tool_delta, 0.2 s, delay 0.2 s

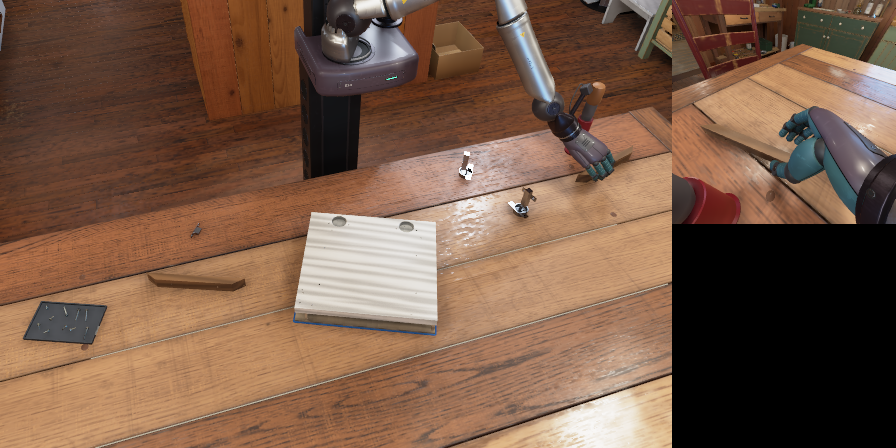R 702 1034 1175, 44 85 28, 60 -4 -80, 41, tips 15 20 125, 21 75 126, 4 76 125, -12 77 122, -27 79 109. Base. Camera 1087, 1 74 68, 100 -1 0

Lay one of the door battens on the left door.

R499499502500501500503t500498500i500501500m500501500r500500500l500500500 B500500500
